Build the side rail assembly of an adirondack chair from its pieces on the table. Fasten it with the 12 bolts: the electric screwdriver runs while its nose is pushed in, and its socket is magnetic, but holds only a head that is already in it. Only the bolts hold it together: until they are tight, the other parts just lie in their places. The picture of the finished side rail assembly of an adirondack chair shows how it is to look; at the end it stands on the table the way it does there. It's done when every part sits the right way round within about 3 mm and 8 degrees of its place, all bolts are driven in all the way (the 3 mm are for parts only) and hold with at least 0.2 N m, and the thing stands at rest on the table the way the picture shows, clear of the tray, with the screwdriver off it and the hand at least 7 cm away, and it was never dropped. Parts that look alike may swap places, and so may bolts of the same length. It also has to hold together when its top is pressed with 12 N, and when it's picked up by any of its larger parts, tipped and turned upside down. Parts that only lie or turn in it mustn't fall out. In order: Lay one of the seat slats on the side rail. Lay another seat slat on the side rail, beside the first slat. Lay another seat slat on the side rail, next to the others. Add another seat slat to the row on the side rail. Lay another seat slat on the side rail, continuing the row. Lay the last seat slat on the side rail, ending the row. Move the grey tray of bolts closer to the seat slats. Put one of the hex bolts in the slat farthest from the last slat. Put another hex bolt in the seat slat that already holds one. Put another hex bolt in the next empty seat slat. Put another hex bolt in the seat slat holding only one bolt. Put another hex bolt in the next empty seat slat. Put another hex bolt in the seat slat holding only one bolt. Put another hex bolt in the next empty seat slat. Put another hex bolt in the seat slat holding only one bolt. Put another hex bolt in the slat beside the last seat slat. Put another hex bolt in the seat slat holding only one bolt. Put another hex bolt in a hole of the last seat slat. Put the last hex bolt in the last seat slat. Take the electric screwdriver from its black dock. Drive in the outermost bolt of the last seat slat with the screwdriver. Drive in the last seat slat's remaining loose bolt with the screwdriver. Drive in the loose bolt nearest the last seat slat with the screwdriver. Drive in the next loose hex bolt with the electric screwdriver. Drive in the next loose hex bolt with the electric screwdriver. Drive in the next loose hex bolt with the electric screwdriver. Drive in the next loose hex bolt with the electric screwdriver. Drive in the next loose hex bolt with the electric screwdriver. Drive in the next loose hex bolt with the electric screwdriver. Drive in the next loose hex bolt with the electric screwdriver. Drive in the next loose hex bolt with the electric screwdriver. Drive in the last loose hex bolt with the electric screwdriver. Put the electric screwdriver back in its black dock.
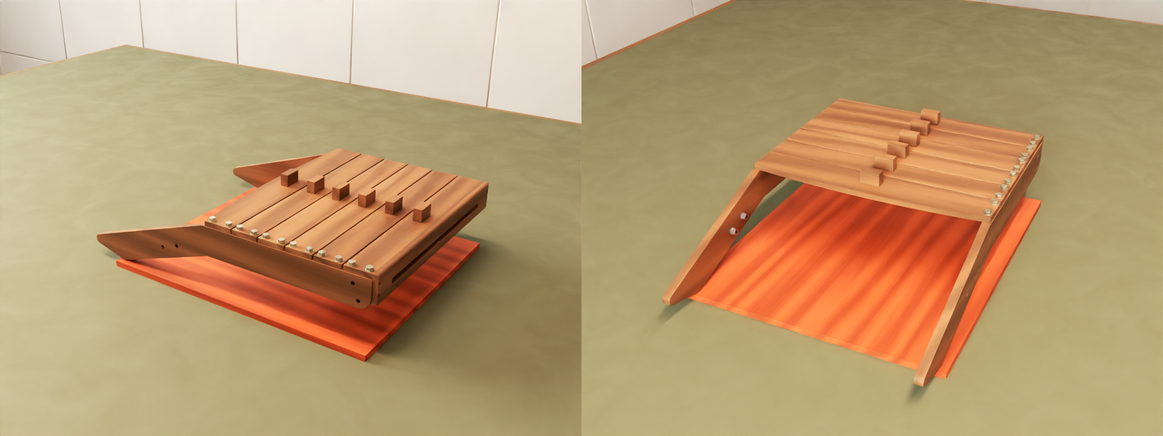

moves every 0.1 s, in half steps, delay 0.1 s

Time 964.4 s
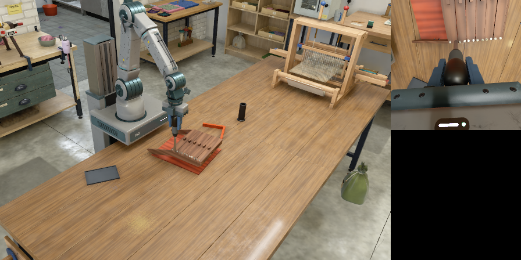C534 R484722587500600500586500450034e434608634

hold
hold
hold
hold
hold
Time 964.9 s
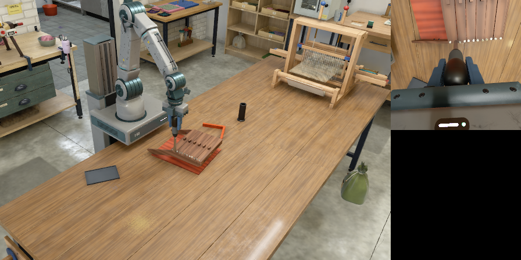C534 R484723587500600500586500449034e434608634

hold
R500510498
hold
hold
hold
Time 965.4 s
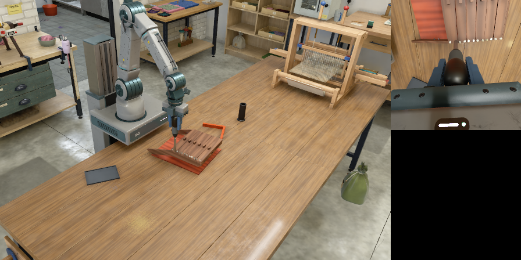C534 R484723587500600500587500450034e434608634

hold
hold
hold
hold
hold
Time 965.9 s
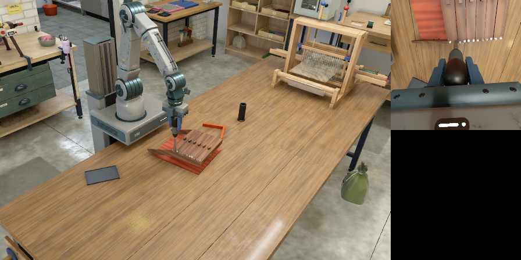C534 R484723587500600500586500450034e434608634

hold
R500506500
R500500500
R502496502496500502500
R504498504494500501500
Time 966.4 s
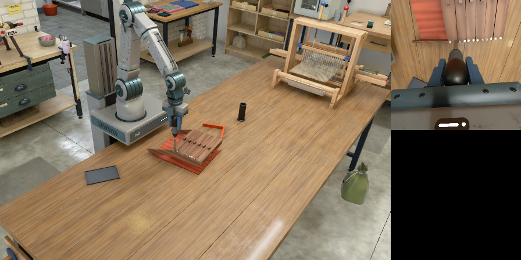C534 R484722587500600500586500449034e434608634

R505502509491500505500
R507502513487500507500
R510504517485500509500
R510504519483500508500
R512506519483500508500
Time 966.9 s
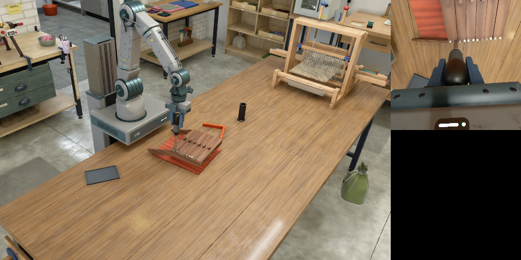C534 R486722591494599489586500449034e434608637

R512506519483500510500
R512508519483500510500
R512508519483500510500
R510508519485498509500
R508508517485498509500
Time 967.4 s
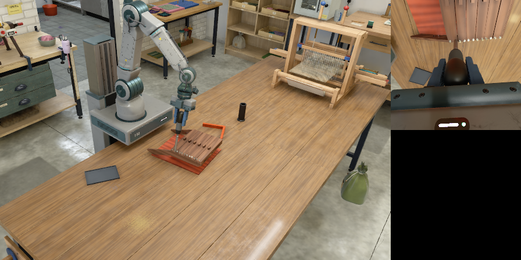C534 R489723596485595474586500449034e438609637

R509508515487500507500
R507508511489500505500
R505506509494500503500
R503504506494500503500
R502500504
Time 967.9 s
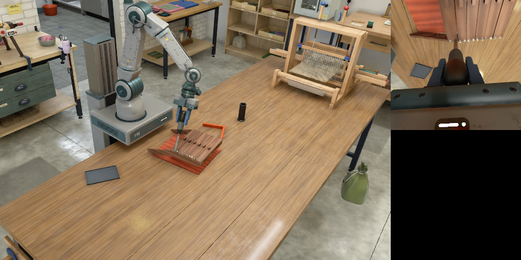C534 R491724599480592465586500449034e442609637

R500494502
R498486498502500498500
R496480496506498497500
R491478489513500493500
R486476480519500490500
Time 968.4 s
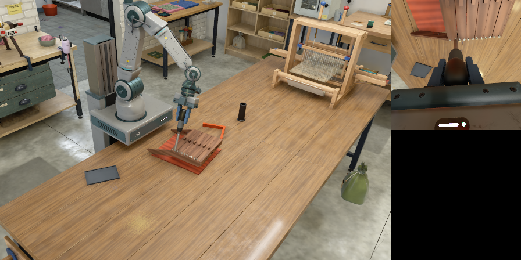C534 R490721598482593469586500450034e438608638

R483478472523500486500
R483484468524500484500
R485490468524500484500
R485494470523500486500
R485498472521500488500
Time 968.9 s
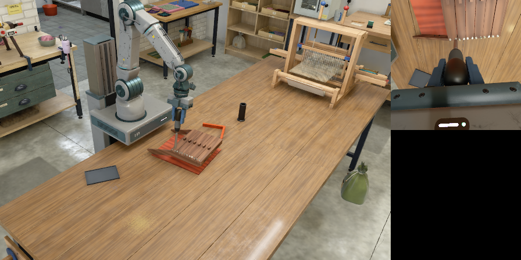C534 R486718591493599487586499450034e432608639

R484500474519500490500
R490498483513500491500
R495498491
hold
hold
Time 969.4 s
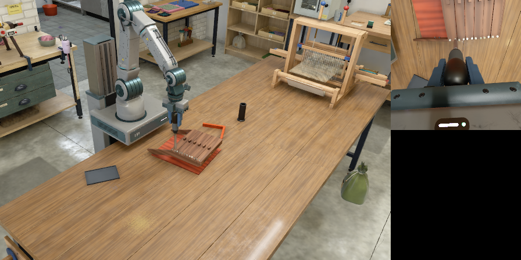C534 R484718587500600499586499450034e432608637

hold
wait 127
R502498498502500500500
R505500492504500500500
R508502485508500499500
R508502481510502499500
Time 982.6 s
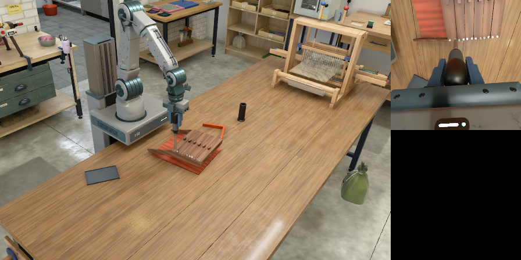C534 R484718586500600500586500450034e433608635

R510502481508502499500
R507502487506500501500
R505500492
R500498496502500500500
hold
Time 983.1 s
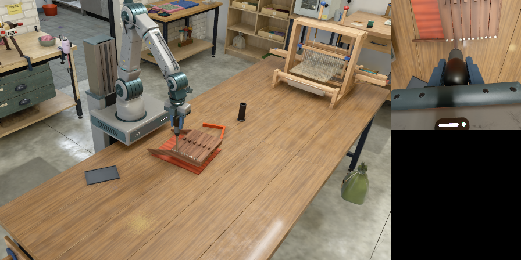C534 R486719582500600506586503449034e437609631

R500498500
hold
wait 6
R500504500
R500508498
R500512498
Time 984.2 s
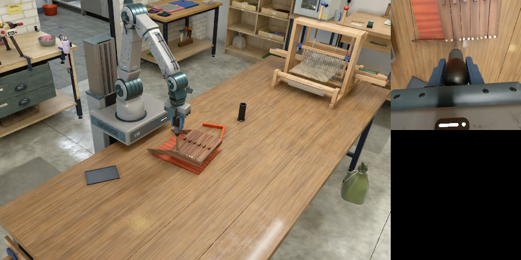C534 R486719582500600507586503449034e437609630

R500510500
R500510502
R500510500
R500510498
R500508500
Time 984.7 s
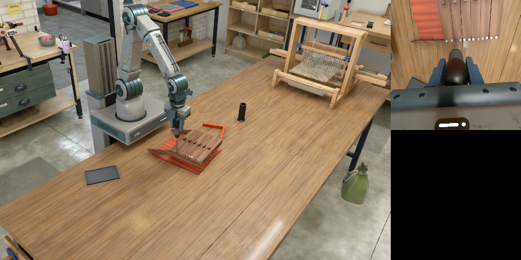C534 R486721582500600507586504449034e438610629

R502506504494500499500
R501508508492500499500
R501508510490500499500
R501508510490500499500
R501506510492500501500
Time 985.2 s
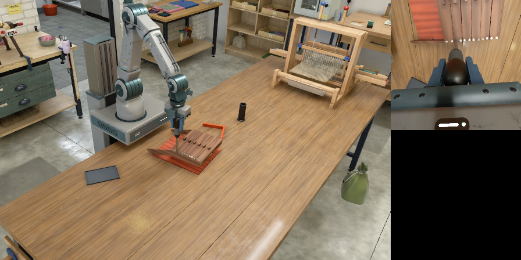C534 R486722584500600504586502449034e437609631

R501508508494500501500
R502508504496500500500
R500508502
hold
R500510500
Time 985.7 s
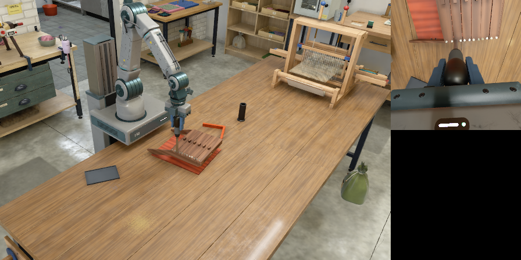C534 R486722585499600499586500449034e436609633

hold
hold
hold
hold
hold
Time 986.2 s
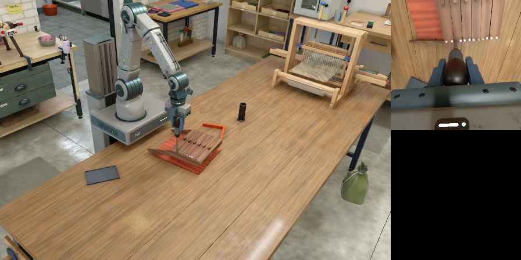C534 R486722585499600499586500449034e436609633

hold
hold
R500510500
hold
hold
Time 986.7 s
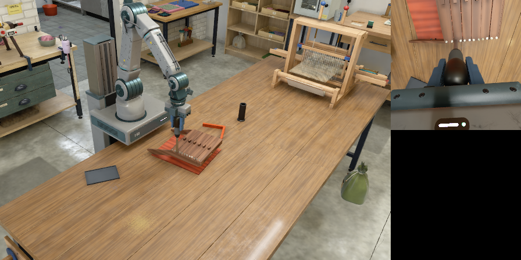C534 R486722585499600499586500449034e436609632

hold
hold
hold
hold
R500510502
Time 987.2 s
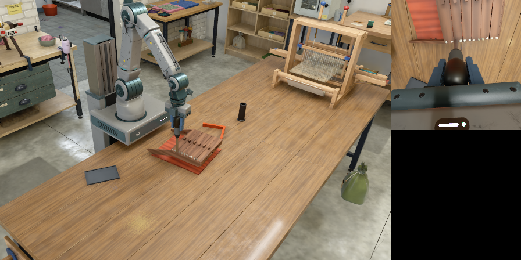C534 R486722585499600499586500449034e436609632

hold
hold
hold
hold
hold
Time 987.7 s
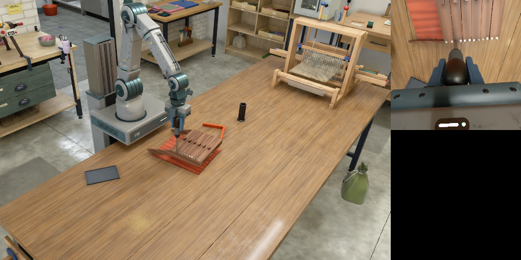C534 R486723586499600499586500449034e436609632

R502510500
hold
hold
hold
hold
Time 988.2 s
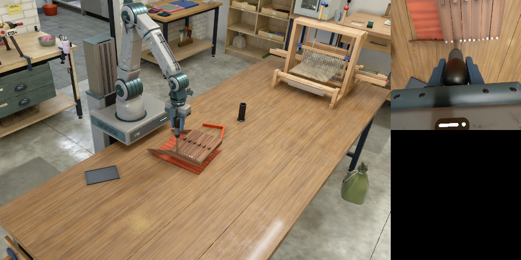C534 R486723585499600499586500449034e437609632

hold
hold
hold
hold
R500506500
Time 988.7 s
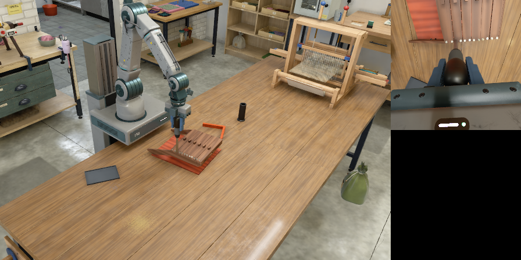C534 R486723585499600499586500449034e437609632

R500500502
R502498502498500500500
R504498504496500502500
R505500509494500503500
R507502513489500505500
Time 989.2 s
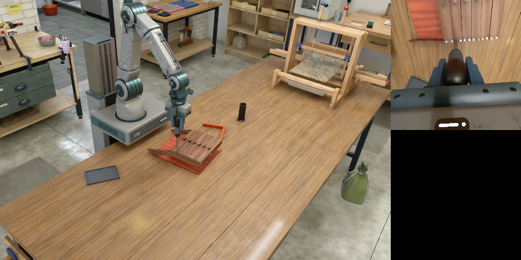C534 R487722586498600497586500449034e436609633

R510504517485500507500
R512504519483500508500
R512506519483498508500
R512506519483498508500
R512506519483500508500
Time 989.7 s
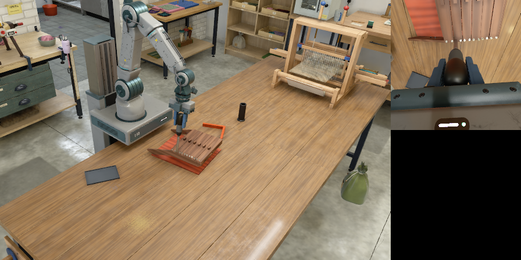C534 R489722591491598484586500449034e437609636

R512508519485500511500
R510508519485500509500
R508508519487500509500
R508508517487500507500
R507508513491500507500
